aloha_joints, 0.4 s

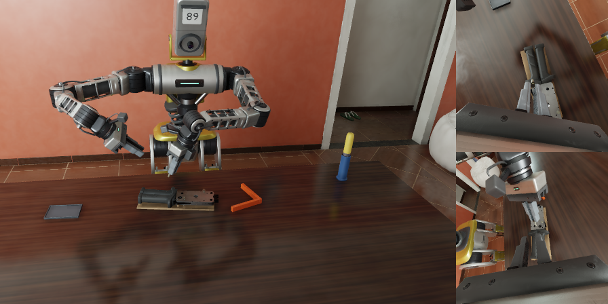R joints 83 62 -80 89 133 -80 -58, 448 -211 242, -12 74 -66, 97 -4 -22, 16. L joints 79 5 -78 74 91 -81 -62, 445 -99 158, -13 -34 -93, -79 61 -11, 8. Torso joints 384. Base. Camera 1651 -191 823, -87 21 -44, 21 98 5
[1.373, 0.081, -1.369, 1.284, 1.586, -1.421, -1.081, 0.07, 1.449, 1.080, -1.392, 1.551, 2.324, -1.391, -1.008, 0.14, 0.384, 0.000, 0.000, 0.000]

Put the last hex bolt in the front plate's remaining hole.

[1.393, 0.032, -1.486, 1.264, 1.498, -1.444, -0.796, 0.00, 1.446, 1.080, -1.392, 1.548, 2.324, -1.391, -1.013, 0.14, 0.386, 0.000, 0.000, 0.000]
